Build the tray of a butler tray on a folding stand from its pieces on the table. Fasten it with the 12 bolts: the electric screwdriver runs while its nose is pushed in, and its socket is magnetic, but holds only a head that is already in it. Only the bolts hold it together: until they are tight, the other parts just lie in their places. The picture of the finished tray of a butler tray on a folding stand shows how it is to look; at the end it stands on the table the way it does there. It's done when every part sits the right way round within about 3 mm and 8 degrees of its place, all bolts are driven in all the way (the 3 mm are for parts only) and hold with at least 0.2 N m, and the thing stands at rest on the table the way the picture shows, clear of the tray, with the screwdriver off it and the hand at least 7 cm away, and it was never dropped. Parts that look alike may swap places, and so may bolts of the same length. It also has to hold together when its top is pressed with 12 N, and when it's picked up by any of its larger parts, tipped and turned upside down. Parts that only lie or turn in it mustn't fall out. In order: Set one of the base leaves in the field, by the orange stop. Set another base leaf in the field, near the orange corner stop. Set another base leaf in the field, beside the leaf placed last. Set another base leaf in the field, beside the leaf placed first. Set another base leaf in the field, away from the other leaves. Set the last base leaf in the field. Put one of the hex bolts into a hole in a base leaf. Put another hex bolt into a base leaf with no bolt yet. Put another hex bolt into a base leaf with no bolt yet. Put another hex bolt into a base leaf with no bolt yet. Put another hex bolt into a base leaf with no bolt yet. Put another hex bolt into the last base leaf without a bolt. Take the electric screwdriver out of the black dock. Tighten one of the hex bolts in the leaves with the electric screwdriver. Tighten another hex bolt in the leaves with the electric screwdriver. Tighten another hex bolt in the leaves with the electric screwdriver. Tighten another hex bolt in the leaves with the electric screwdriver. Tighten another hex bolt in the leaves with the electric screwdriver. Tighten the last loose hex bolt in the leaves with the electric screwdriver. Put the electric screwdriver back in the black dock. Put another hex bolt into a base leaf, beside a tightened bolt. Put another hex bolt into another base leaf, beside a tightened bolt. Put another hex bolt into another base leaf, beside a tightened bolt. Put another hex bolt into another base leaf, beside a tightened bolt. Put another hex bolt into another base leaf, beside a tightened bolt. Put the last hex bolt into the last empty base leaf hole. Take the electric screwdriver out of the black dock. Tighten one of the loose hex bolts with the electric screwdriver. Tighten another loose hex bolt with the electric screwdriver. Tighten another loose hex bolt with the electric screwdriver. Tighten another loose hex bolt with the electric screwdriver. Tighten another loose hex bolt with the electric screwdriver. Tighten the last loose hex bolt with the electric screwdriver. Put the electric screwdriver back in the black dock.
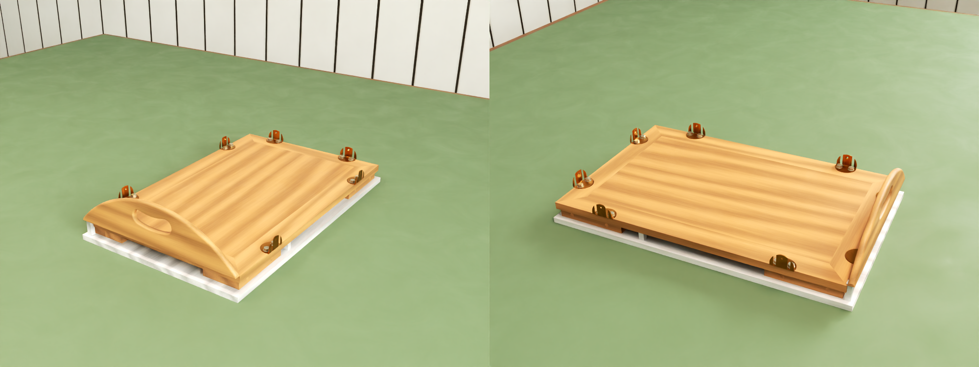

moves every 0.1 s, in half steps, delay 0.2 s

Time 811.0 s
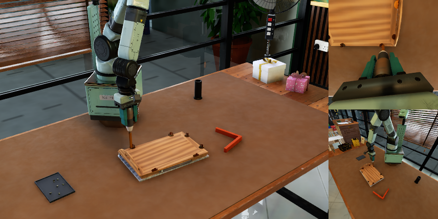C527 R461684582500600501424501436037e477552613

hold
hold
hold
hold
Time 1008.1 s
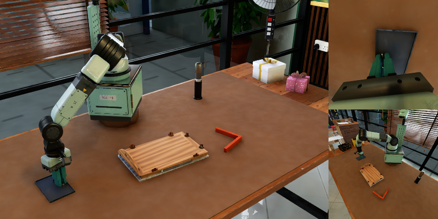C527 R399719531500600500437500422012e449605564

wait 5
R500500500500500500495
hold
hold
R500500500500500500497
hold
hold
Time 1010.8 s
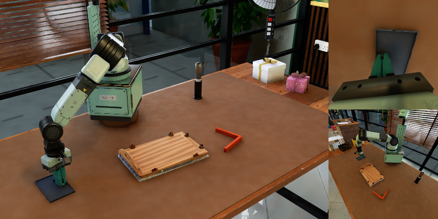C527 R400719531500600500437500422006e449605564

R517466507
R532454513500498500500
R549440520500496500500
R565432529500494500500
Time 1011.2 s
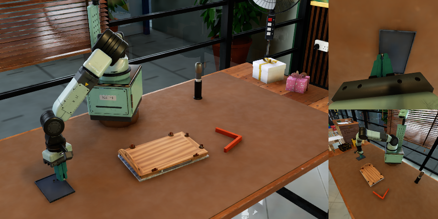C527 R402713532500600500437500422006e451600565

R574434538500492500500
R579446541502490501500e566440549
R586460542502488501500
R595472543501486498500
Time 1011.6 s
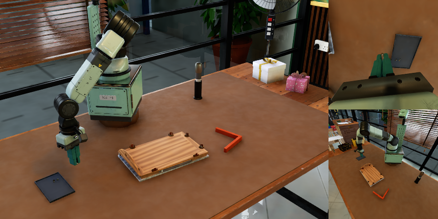C527 R417699540500600499442499419006e465583575

R598482545501484498500
R601490545500482500500
R600496542500482500500
R601498540500482500500
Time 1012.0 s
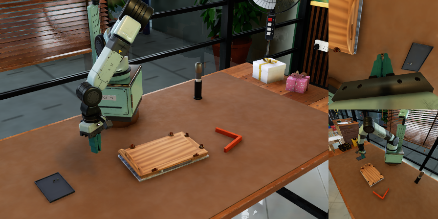C527 R435694548500600500450500414006e474576583

R603500539503482500500e558488553
R602502536503482500500
R600502535500484500500
R606502537500484500500
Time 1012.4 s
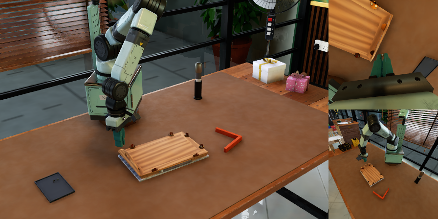C527 R459694557500600500463500407006e488571597

R604502540500484500500
R602502543501484498500
R600502546501484498500
R593510549500486500500
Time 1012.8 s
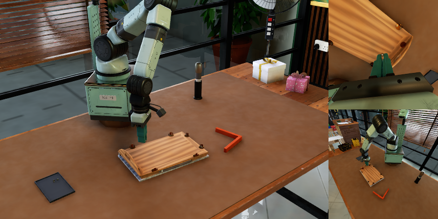C527 R480694565500600500474500403006e498570609

R583528552500490500500
R572546551500492500500
R556556545
R537552534498496499500e528534505
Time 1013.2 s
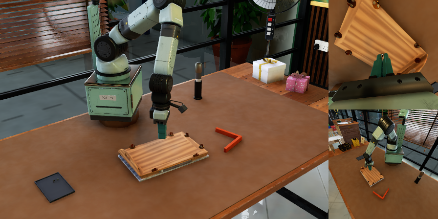C527 R497698575500600500481500402006e504571618

R525542523
R517532514
R507526507
R502520501
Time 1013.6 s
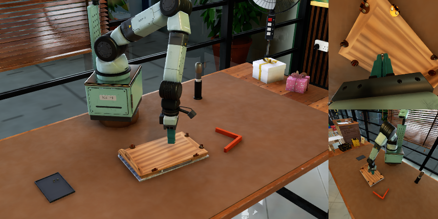C527 R504709582500600500484500401006e511579619

R500514500
R500510500
R500508500
hold
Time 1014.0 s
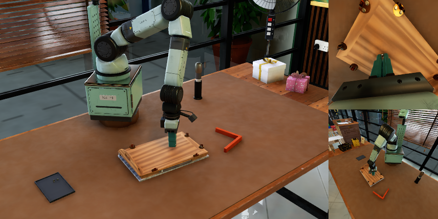C527 R504712582500600500484500401006e511581618

R500504500
hold
hold
R500502500
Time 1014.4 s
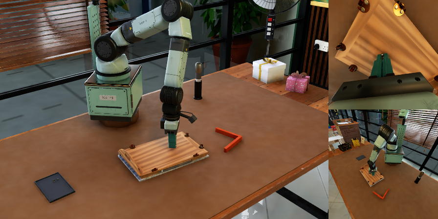C527 R504714582500600500484500401006e512581617

hold
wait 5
R500502500
hold
R500504500
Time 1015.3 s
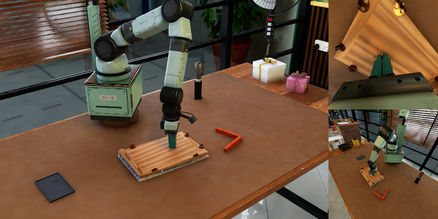C527 R504714582500600500484500401006e512582617

hold
R500504500
hold
hold
hold
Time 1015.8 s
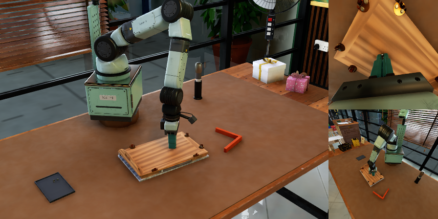C527 R504714582500600500484500401006e512582616

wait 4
Re492496487
hold
R499502502
R499500502502500501505
hold
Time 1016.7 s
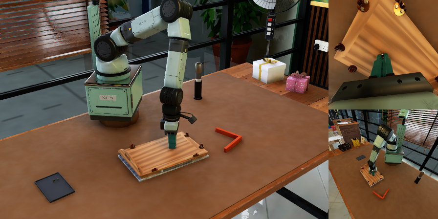C527 R504714582501600500484500401006e510581615

hold
hold
hold
hold
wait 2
